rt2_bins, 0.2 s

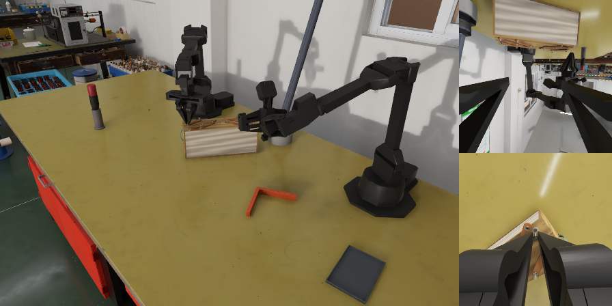R 375 -140 156, 0 3 -100, 43 -90 -3, 6. L 315 114 238, -29 -91 -28, 95 -31 2, 66. Camera 1002 781 664, -58 -64 -50, -74 67 1

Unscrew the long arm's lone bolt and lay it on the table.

0 128 127 135 126 129 119 255 128 128 128 128 128 128 0
